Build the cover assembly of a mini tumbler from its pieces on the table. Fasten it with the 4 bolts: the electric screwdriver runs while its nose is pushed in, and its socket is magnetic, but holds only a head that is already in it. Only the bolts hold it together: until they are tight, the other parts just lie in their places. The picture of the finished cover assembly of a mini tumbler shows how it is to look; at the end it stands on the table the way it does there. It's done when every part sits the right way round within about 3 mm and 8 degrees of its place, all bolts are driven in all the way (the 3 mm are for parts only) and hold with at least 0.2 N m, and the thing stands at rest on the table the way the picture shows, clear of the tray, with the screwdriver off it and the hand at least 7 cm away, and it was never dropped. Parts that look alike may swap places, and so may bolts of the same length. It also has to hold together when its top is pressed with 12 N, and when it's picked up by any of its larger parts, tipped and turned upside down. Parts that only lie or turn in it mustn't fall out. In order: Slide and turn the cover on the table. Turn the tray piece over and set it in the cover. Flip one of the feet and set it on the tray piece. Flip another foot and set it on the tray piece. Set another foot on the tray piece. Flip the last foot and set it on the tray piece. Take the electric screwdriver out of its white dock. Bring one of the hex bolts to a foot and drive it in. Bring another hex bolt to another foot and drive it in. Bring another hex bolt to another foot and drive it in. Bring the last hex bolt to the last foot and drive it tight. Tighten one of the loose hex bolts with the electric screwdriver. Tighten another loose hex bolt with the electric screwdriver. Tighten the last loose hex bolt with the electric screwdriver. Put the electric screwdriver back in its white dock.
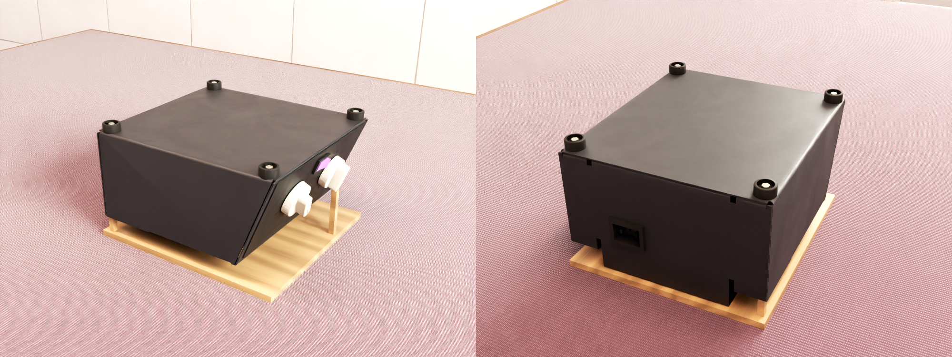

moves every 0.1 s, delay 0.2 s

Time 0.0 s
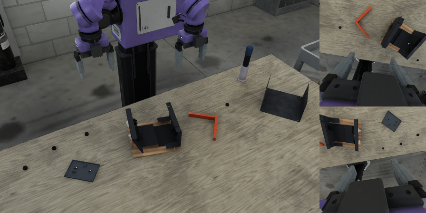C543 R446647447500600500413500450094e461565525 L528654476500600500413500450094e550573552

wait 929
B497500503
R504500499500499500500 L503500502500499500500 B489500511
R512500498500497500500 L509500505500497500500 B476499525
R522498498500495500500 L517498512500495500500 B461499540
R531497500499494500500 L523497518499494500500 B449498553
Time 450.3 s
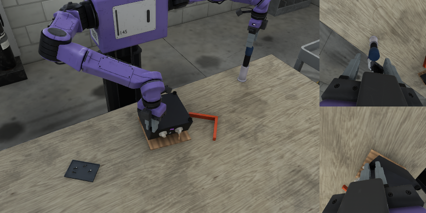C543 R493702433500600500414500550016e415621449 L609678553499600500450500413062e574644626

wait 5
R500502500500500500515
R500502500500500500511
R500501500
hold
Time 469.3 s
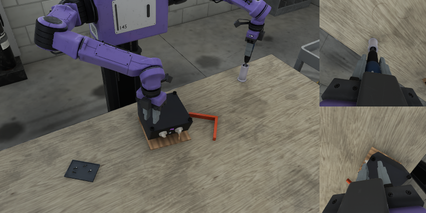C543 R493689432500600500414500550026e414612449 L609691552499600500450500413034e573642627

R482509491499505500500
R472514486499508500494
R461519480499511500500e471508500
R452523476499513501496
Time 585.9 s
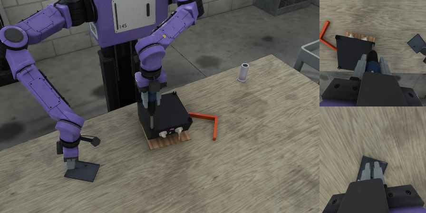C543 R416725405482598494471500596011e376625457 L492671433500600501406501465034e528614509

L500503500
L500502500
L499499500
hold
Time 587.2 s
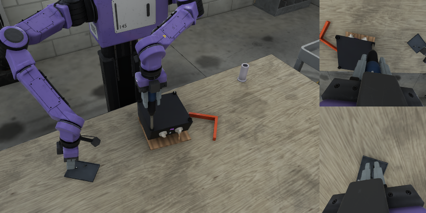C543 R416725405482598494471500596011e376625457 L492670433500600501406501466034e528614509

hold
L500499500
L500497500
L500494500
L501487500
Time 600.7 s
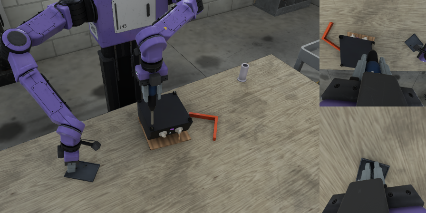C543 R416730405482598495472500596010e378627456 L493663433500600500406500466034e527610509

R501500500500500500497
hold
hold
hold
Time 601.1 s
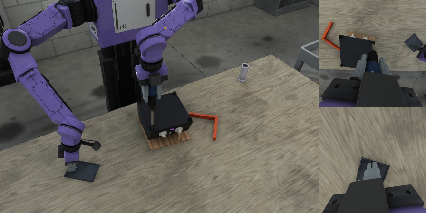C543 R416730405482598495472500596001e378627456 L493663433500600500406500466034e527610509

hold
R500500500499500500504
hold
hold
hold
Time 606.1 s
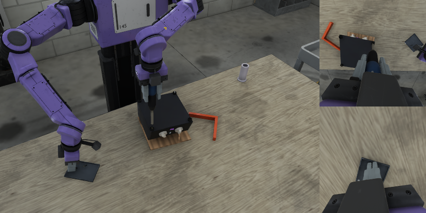C543 R416730405482598494472501596002e378627456 L493663433500600500406500466034e527610509

R506487504501500497500 L504485540
R513483509502500494500 L504483546e541477519
R524481516503500488500 L503484544
R535481524506499481500 L502487534
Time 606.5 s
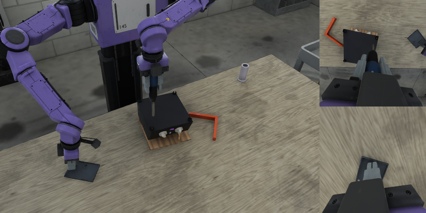C543 R417727406484598495472500596002e377626457 L494659443500600499406500466034e537604513

R547480531507499475500 L501491522
R555480537509498471500 L500496511
R560479540509498468500e481506514
R561478541510498466500
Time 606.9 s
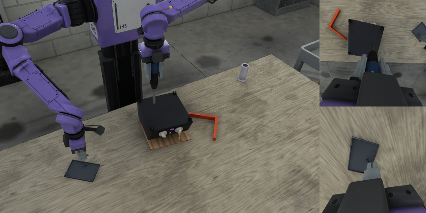C543 R430720414505600501471501596002e371624460 L494656454500600500406500466034e547598519

R562477541511499466500
R562475541511499466500
R562474541511499467500
R561473542510499466500
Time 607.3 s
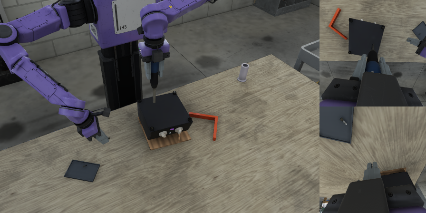C543 R450713429542590513470500595002e366626464 L494655454500600500406500466034e548598519

R560473541510499467500
R558473540510499467500e506520497
R555475537510499470500
R551478532509499474500
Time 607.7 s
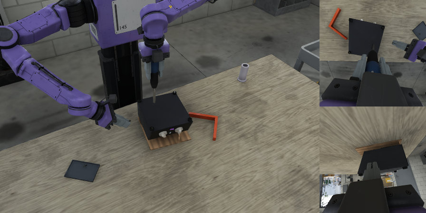C543 R471704443572565524468500595002e365629464 L494655454500600500406500466034e548598519

R544483526507499480500
R534488519504500487500
R524493513502500493500
R515497507
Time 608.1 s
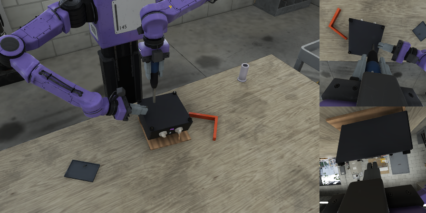C543 R488697454587539531467500594002e369636462 L494656454500600500406500466034e548598519

R509499504
hold
hold
hold
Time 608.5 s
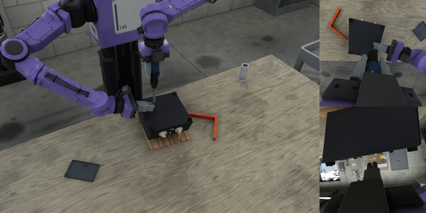C543 R493695457588535531467500594002e373638460 L494655454500600500406500466034e548598519

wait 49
L499499501500497500500
L499500503500491500500
L499502505500483500500
L499503507500476500500
L499504507500476500500e501492504
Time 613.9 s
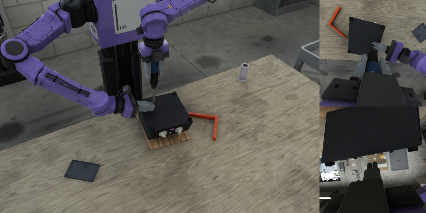C543 R493695457588535531467500594002e373638460 L494656455500600501408500460034e547598520

L500505505500483500500
L500504502500491500500
L500503500
L500502500
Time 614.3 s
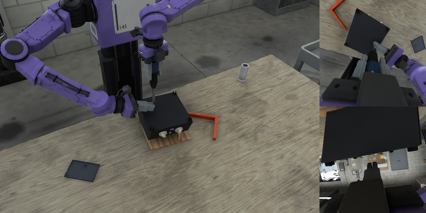C543 R493695457588535531467500594002e373638460 L494658457500600500421500439034e547595521

L500502499
L501502500500499500500
L502501501500497500500
R500499500 L502500502500494500500
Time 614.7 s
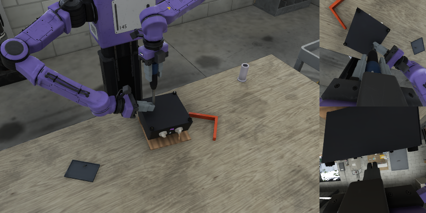C543 R493695457588535531467500594002e373638460 L494659456500600501422500437034e547595521

R500498500500500499500 L501500503500493500500
L499499502500493500500
L498500502500493500500
R500499500 L498500500500493500500
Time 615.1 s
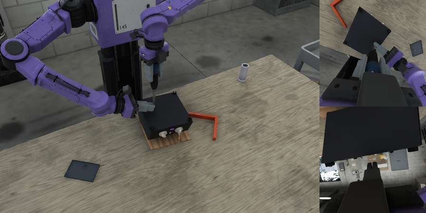C543 R493696457588535531467500594002e373638460 L494659457500600500426500432034e548594521

L498501499500493500500
L499500498500493500500
L500500499500493500500
L501499500500493500500e500501500
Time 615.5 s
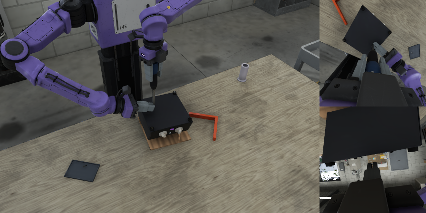C543 R493695457588535531467500594002e373638460 L494659457500600500432500426034e547593521

L502499501500493500500
L502499502500496500500
L501499502500503500500
L500500502500509500500
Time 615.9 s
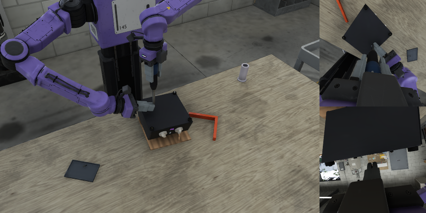C543 R493695457588535531467500594001e373638460 L494659457500600501439500421034e546593521

L499499502500513499500
L498499501500513500500
L499499500500514500500
L500499499501513500500
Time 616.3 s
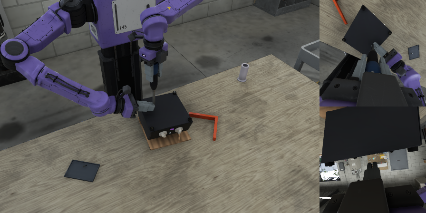C543 R493695457588535531467500594002e373638460 L494659457500600500431500427034e547594522

L501499499501514500500
L501499500501513500500e504508497
L501499501500513500500
L501499502500513500500
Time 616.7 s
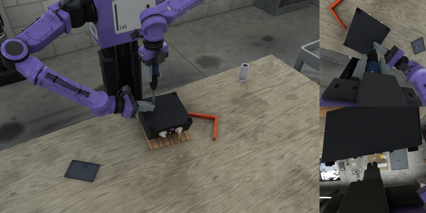C543 R493695457588535531467500594002e373638460 L494659457500600501420500440034e547595521

L501499502500513500500
L500499501
L499500500501500499500
L499500500501494499500
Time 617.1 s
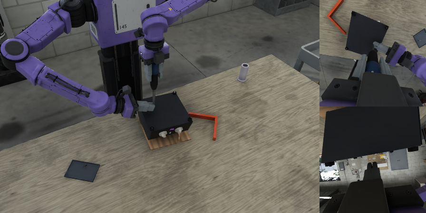C543 R494695457588535531467500594001e373638460 L494659457499600500412500453034e549597520

L500499500
L500498500500497500500
hold
hold
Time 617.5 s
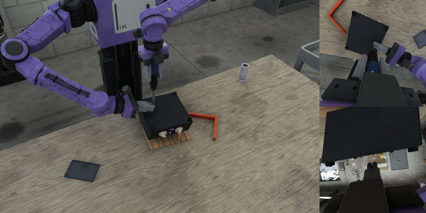C543 R493695457588535531467500594001e373638460 L494659457500600501414500449034e548597520

hold
hold
hold
hold
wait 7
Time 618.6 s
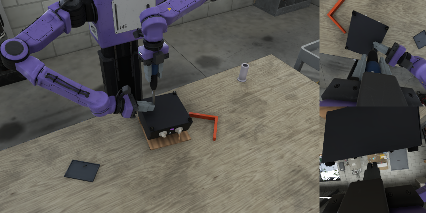C543 R493695457588535531467500594001e373638460 L494659457500600501414500449034e548596520

hold
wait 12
R500500500500500500519
hold
hold
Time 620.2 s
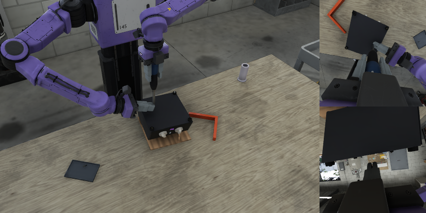C543 R493695457588535531467500594001e373638460 L494659457500600501414500449034e548596520

hold
hold
hold
hold
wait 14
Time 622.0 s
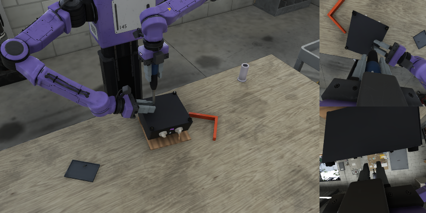C543 R493695456588535531467500594020e373638460 L494659457500600501414500449034e548596520

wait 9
R497500500
R493500499
R484500496 L501498501
R475499492 L500496501
R465499488 L497496504500501500500
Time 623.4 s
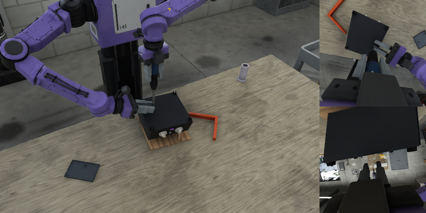C543 R492695456588535531467500594020e373638460 L494659457500600501414500449034e548596520

R458498486 L491497509500503500500
R460498487 L483502518500506500500e501500501
R468498490 L476506526500508500500
R481499494 L472510532500510500500
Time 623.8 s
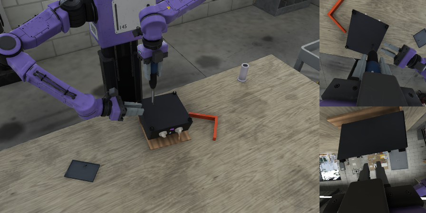C543 R480695452589535531467500594020e366636465 L492659458500600501413500451034e548596521

R491500497 L471512534500511500500e498500500
L475511530500509500500
R500500500 L481509523500507500500
L489505514
